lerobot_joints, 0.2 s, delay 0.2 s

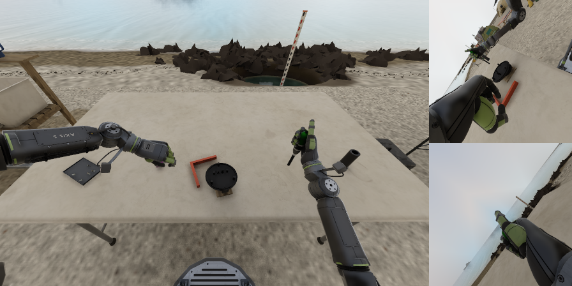R joints -1 23 5 104 119 -7 -5, 546 -286 209, 69 71 18, 68 -71 18, 0, tips 65 95 80, 22 45 80, 5 36 70, -11 33 67, -29 47 75. L joints 100 55 -124 95 -26 43 77, 461 184 103, 17 -24 -96, 15 97 -22, 6, tips 18 -32 106, 18 -62 108, 7 -44 74, -10 -40 66, -21 -39 59. Torso joints 378. Base. Head 0 45. Camera 103 1 590, 71 0 -71, 0 -100 0
{"right_j1.pos": -0.8, "right_j2.pos": 23.3, "right_j3.pos": 5.3, "right_j4.pos": 104.3, "right_j5.pos": 118.8, "right_j6.pos": -7.0, "right_j7.pos": -5.0, "right_grip.pos": 0, "right_thumb_x.pos": 65.3, "right_thumb_y.pos": 95.1, "right_thumb_z.pos": 79.7, "right_index_x.pos": 21.6, "right_index_y.pos": 44.6, "right_index_z.pos": 80.2, "right_middle_x.pos": 4.8, "right_middle_y.pos": 35.9, "right_middle_z.pos": 70.1, "right_ring_x.pos": -11.0, "right_ring_y.pos": 33.1, "right_ring_z.pos": 67.0, "right_little_x.pos": -28.9, "right_little_y.pos": 47.0, "right_little_z.pos": 75.5, "left_j1.pos": 100.1, "left_j2.pos": 55.3, "left_j3.pos": -124.5, "left_j4.pos": 94.8, "left_j5.pos": -26.4, "left_j6.pos": 43.0, "left_j7.pos": 76.9, "left_grip.pos": 7, "left_thumb_x.pos": 17.6, "left_thumb_y.pos": -31.8, "left_thumb_z.pos": 106.1, "left_index_x.pos": 18.0, "left_index_y.pos": -62.4, "left_index_z.pos": 108.0, "left_middle_x.pos": 6.6, "left_middle_y.pos": -43.7, "left_middle_z.pos": 74.2, "left_ring_x.pos": -9.8, "left_ring_y.pos": -40.3, "left_ring_z.pos": 66.0, "left_little_x.pos": -20.7, "left_little_y.pos": -38.8, "left_little_z.pos": 59.3, "t1.pos": 378.4, "forward.pos": 0.0, "left.pos": 0.0, "turn_left.pos": 0.0, "pan.pos": 0.0, "tilt.pos": 45.0}

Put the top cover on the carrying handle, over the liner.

{"right_j1.pos": -0.8, "right_j2.pos": 23.7, "right_j3.pos": 5.3, "right_j4.pos": 104.3, "right_j5.pos": 118.8, "right_j6.pos": -6.8, "right_j7.pos": -4.8, "right_grip.pos": 0, "right_thumb_x.pos": 64.0, "right_thumb_y.pos": 95.5, "right_thumb_z.pos": 80.1, "right_index_x.pos": 21.6, "right_index_y.pos": 44.6, "right_index_z.pos": 79.2, "right_middle_x.pos": 4.8, "right_middle_y.pos": 36.4, "right_middle_z.pos": 69.3, "right_ring_x.pos": -11.2, "right_ring_y.pos": 33.8, "right_ring_z.pos": 66.5, "right_little_x.pos": -29.0, "right_little_y.pos": 47.6, "right_little_z.pos": 75.5, "left_j1.pos": 100.3, "left_j2.pos": 55.2, "left_j3.pos": -124.5, "left_j4.pos": 94.9, "left_j5.pos": -26.4, "left_j6.pos": 42.8, "left_j7.pos": 77.2, "left_grip.pos": 7, "left_thumb_x.pos": 17.7, "left_thumb_y.pos": -31.6, "left_thumb_z.pos": 106.1, "left_index_x.pos": 18.1, "left_index_y.pos": -62.4, "left_index_z.pos": 108.0, "left_middle_x.pos": 6.6, "left_middle_y.pos": -43.7, "left_middle_z.pos": 74.4, "left_ring_x.pos": -9.8, "left_ring_y.pos": -40.2, "left_ring_z.pos": 65.6, "left_little_x.pos": -20.7, "left_little_y.pos": -39.2, "left_little_z.pos": 58.8, "t1.pos": 378.4, "forward.pos": -7.7, "left.pos": 94.0, "turn_left.pos": 0.2, "pan.pos": 0.0, "tilt.pos": 45.0}
